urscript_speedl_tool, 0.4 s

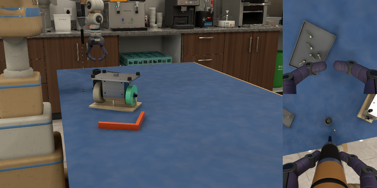R -270 21 1411, 0 100 0, 2 0 -100, 30, tips 0 -24 146, 0 23 146. L -253 296 1722, 0 100 -1, -100 0 3, 10, tips 0 14 130, 0 -13 131. Base. Camera 1139, 0 27 96, 100 0 0

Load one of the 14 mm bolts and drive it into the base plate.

speedl(in_tool([0.000, 0.000, 0.000, 0.00, 0.00, 0.00]), a=5) # right
rq_move(224) # right
set_thumb([0.000, 0.000, 0.000]) # right
set_index([0.000, 0.000, 0.000]) # right
speedl(in_tool([-0.040, -0.075, 0.087, 0.00, 0.00, -0.84]), a=5) # left
rq_move(234) # left
set_thumb([0.000, 0.000, 0.000]) # left
set_index([0.000, 0.000, 0.000]) # left
set_base([0.000, 0.000, 0.000])
